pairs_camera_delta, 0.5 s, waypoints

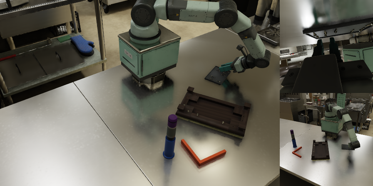R 471 -142 1467, -65 14 74, -58 53 -61, 19. Camera 882, 0 -76 -65

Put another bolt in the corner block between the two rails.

position x=-9 y=+6 z=+12 rotation rx=-0.1 ry=+0.4 rz=+0.4 grip=-7
